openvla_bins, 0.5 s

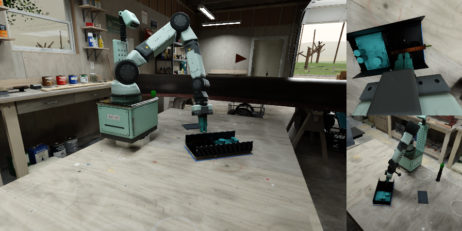R 149 71 937, 6 100 -2, -97 6 -24, 6. Camera 418, 1 -97 -26

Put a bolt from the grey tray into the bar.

128 149 133 128 128 128 0
